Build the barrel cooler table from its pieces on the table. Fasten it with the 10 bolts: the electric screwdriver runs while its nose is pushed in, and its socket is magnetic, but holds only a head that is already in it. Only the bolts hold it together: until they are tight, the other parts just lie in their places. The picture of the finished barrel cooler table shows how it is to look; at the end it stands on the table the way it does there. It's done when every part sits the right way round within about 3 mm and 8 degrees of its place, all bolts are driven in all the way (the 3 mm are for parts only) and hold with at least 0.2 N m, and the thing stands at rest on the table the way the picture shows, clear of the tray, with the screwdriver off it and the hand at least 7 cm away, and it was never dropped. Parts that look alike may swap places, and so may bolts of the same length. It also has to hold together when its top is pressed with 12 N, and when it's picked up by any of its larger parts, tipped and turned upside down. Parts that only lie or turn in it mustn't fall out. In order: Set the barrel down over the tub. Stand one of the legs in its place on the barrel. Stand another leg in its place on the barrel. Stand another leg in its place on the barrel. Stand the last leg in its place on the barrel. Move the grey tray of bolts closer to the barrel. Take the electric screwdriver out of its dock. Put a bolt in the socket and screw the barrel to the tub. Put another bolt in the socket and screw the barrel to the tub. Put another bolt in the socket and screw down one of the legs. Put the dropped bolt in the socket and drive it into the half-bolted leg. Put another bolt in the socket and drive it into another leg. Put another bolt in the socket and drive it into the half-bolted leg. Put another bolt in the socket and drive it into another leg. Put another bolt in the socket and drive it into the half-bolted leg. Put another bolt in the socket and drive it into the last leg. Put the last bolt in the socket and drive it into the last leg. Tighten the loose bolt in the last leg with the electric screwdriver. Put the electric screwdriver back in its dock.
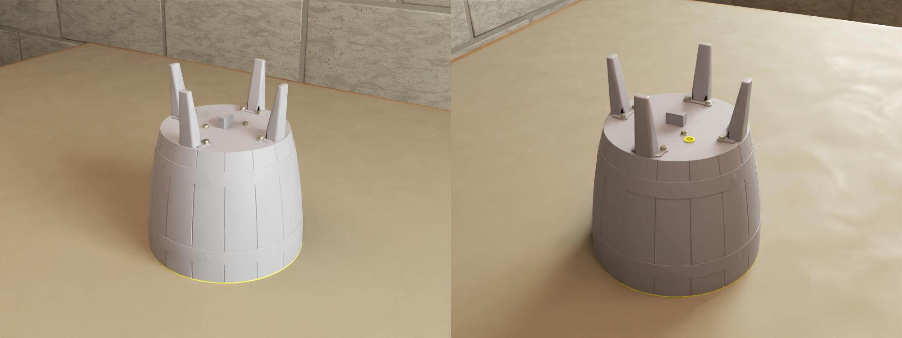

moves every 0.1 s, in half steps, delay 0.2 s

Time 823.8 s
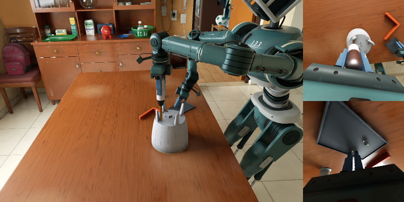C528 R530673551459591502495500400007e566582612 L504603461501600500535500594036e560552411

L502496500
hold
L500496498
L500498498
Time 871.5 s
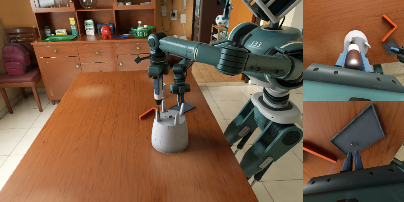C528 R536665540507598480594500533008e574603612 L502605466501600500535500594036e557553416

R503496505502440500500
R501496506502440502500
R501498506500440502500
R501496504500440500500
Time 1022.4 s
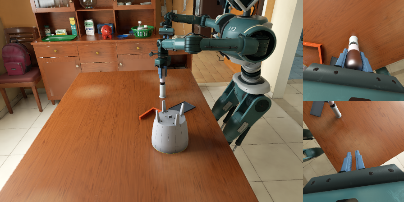C528 R520610671485591460406500535013e601573709 L512639589500600500567500574036e547569523

hold
L500500502
hold
L502500502
L504500501
L506500501
L506500499502502498500
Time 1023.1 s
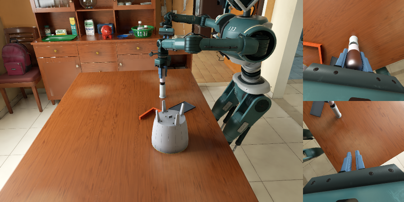C528 R520610671485591460406500535013e601573709 L512639589499600500567501574036e547569524

hold
L505500497
hold
L503500497
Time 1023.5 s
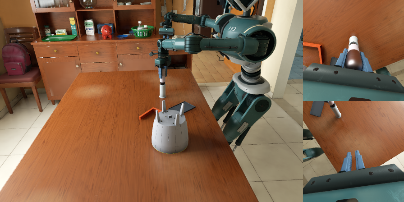C528 R520610671485591460406500535013e601573709 L512639589499600500568501574036e546569523

L502500498
L502502498
L500502498
hold
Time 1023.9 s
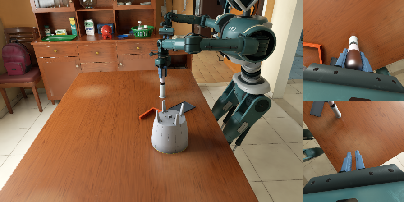C528 R520610671485591460406500535013e601573709 L512639588499600501568500574036e547569523

L500500498
L500500500
L498500498
hold
L498500500
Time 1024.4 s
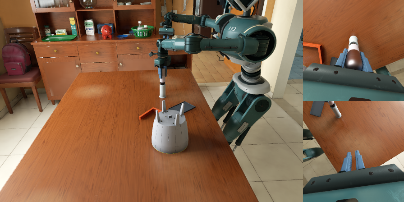C528 R520610671485591460406500535013e601573709 L512639589500600501568499573036e547569523

L497500503
hold
L499500504500498502500
L499500506
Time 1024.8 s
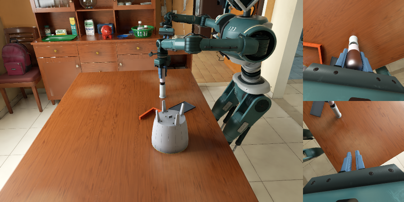C528 R520610671485591460406500535013e601573709 L512639589501600500568499574036e547569524

L500500508
hold
L502500510
L504500511
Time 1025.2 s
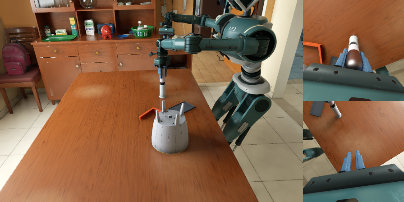C528 R520610671485591460406500535013e601573709 L512639589501600499567500574036e547569525

L506500509502502500500
L505498505500502498500
hold
L505498503
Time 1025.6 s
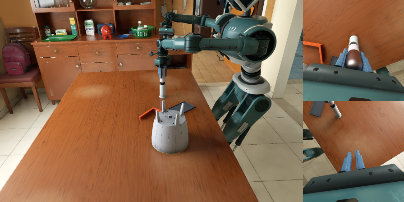C528 R520610671485591460406500535013e601573709 L512639589500600498567502574036e547569525

L504496501
L502492502
hold
L502496502
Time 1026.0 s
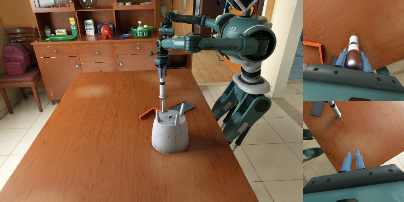C528 R520610671485591460406500535013e601573709 L512639589500600498567501574036e547569525

L502500500
L502502500
L502502500
hold
L498500500
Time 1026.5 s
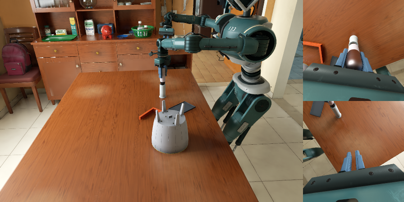C528 R520610671485591460406500535013e601573709 L512639589500600498567501574036e547569525

L496502499
L498500498500498500500
L498500500
hold
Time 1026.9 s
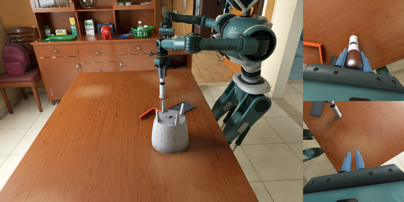C528 R520610671485591460406500535013e601573709 L512639589501600498568501574036e547569525

hold
L500500500
L502500500
hold
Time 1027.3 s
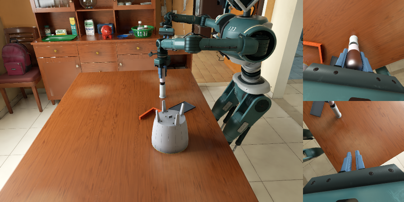C528 R520610671485591460406500535013e601573709 L512639589501600498567501574036e547569525

L504502499
hold
L505500497
L507500496
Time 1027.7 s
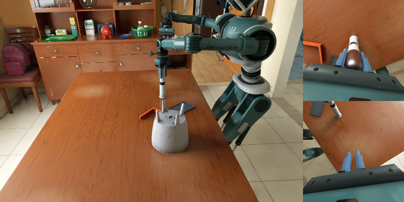C528 R520610671485591460406500535013e601573709 L512639589500600498567501574036e547569525

L507500494
hold
L503502495500500498500
L501502496500500500500
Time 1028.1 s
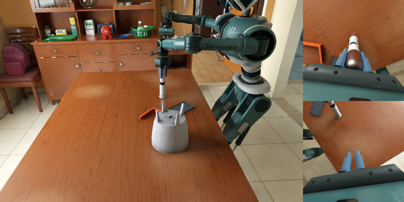C528 R520610671485591460406500535013e601573709 L512639589499600499567501574036e547569524

L500502498
L498498500
L498496500
L498496500
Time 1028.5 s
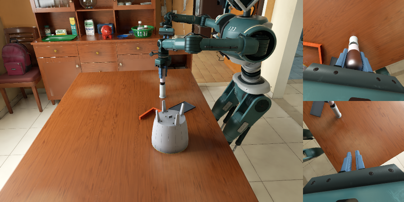C528 R520610671485591460406500535013e601573709 L512639589499600500567501574036e547569523

L498498500
L498500500
hold
L498502500
L491502498
L487502497
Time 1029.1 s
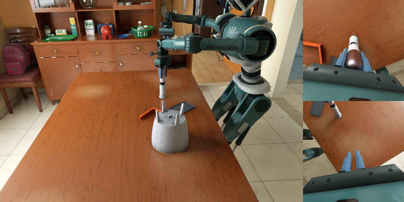C528 R520610671485591460406500535013e601573709 L512639589499600499567501574036e547569524

hold
L489500498
L491498498
L494494499
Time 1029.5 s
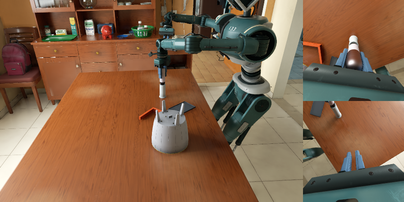C528 R520610671485591460406500535013e601573709 L512639589501600500567499574036e547569524

L496494499
L498496498
L498500498
L498502498
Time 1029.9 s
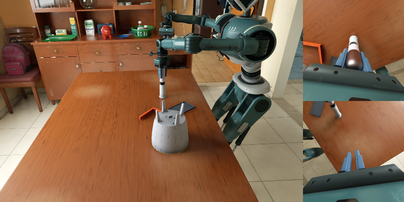C528 R520610671485591460406500535013e601573709 L512639589500600500567500574036e547569524

hold
hold
L500500500
hold
L500500500
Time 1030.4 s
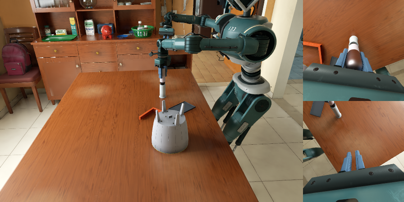C528 R520610671485591460406500535013e601573709 L512639589499600500567501574036e547569524

hold
L500502500
L498502502
L497500505
hold
L499502506
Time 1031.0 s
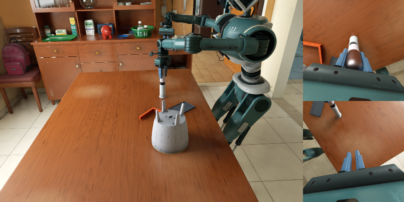C528 R520610671485591460406500535013e601573709 L512639589499600499567501574036e547569524

L498502509
L498500511
L500500510
hold
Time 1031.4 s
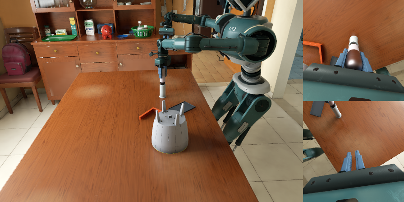C528 R520610671485591460406500535013e601573709 L512639589500600498567502575036e547569525

L501500506
L503500503
hold
L502498502
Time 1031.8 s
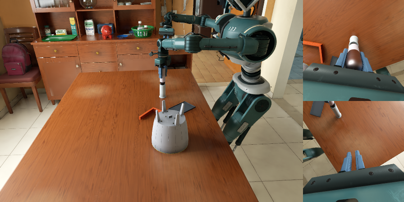C528 R520610671485591460406500535013e601573709 L512639589499600498567502575036e547569525

L502500502
L502500500
hold
hold
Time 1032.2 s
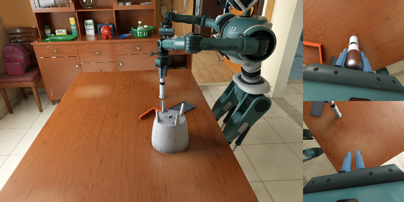C528 R520610671485591460406500535013e601573709 L512639589498600499567502574036e547569524

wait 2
L504500501
L507502503
hold
L507500503
L511500502
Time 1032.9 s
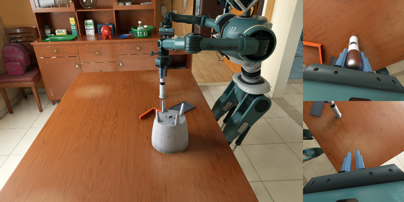C528 R520610671485591460406500535013e601573709 L512639589498600499567502575036e547569523

L509498502
L507496503
L504494501
hold
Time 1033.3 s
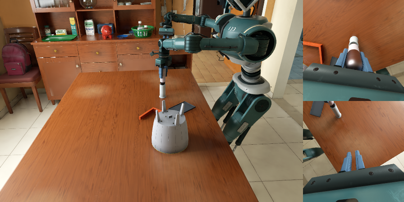C528 R520610671485591460406500535013e601573709 L512639589497600499567503575036e546568523

L504498501
L502500502
L502502502
hold
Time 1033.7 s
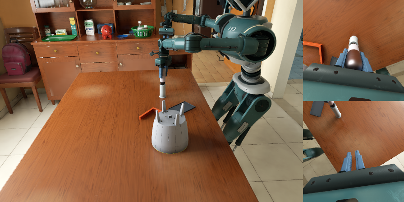C528 R520610671485591460406500535013e601573709 L512638589498600499567502574036e547568523

hold
L502500500
L500500500
hold
L502500500
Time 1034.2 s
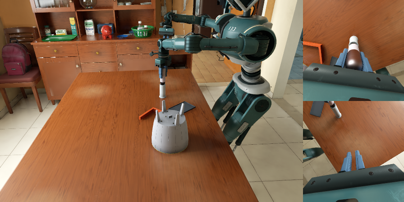C528 R520610671485591460406500535013e601573709 L512639589498600499567502574036e547569523

L504502499
hold
L502502500
hold
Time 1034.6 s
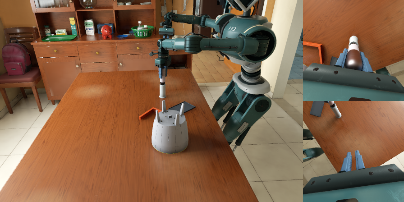C528 R520610671485591460406500535013e601573709 L512639589498600499567502574036e547569523

L500502500
L504502499
L505500497
hold
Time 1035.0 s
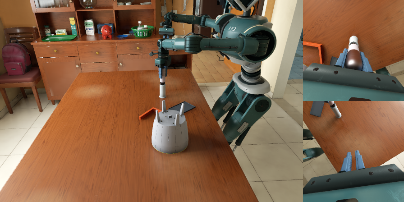C528 R520610671485591460406500535013e601573709 L512639589498600499567502574036e547569523

L507500496
hold
L505502497
L503502497
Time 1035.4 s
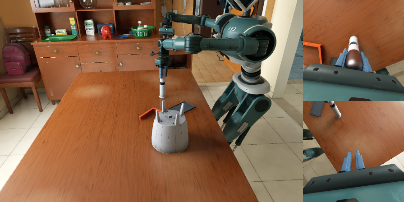C528 R520610671485591460406500535013e601573709 L512639589497600500567502574036e546568522

L502500498
L500500500
L500502500
L498500500
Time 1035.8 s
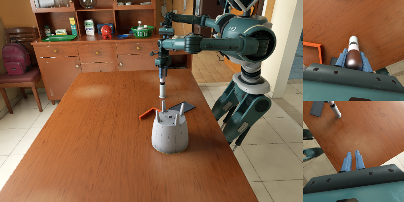C528 R520610671485591460406500535013e601573709 L512639589498600500567501574036e547569523

hold
hold
L498500500
hold
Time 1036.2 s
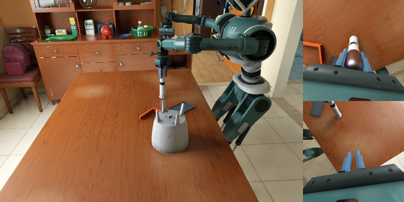C528 R520610671485591460406500535013e601573709 L512639589499600499567501574036e547569524

L500500498
L499500496
hold
L497500495
L496500493
L496500491
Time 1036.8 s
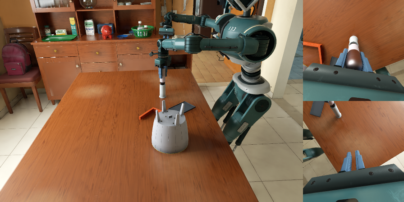C528 R520610671485591460406500535013e601573709 L512639589499600500567501574036e546569523

hold
hold
hold
hold
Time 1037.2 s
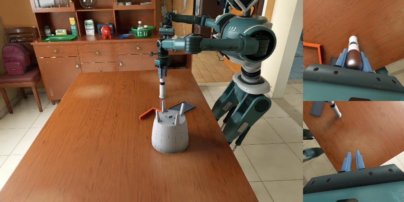C528 R520610671485591460406500535013e601573709 L512639588499600501567499574036e546569522

Le502562491
Re500500500
L496504493496500501522
hold
hold
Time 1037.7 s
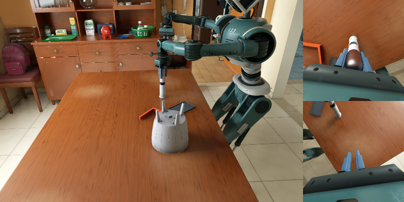C528 R520611671485591460406500535013e601575709 L512639588499600501567499574036e547577521

hold
L500500500
hold
hold
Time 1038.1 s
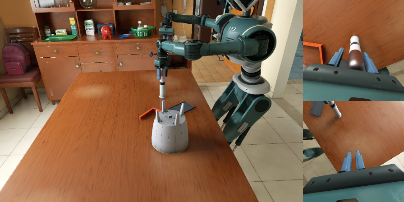C528 R520610671485591460406500535013e601573709 L511639587499600500567501574058e547576521

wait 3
L500498500
L502488500
L502476500500500500522
L500458500
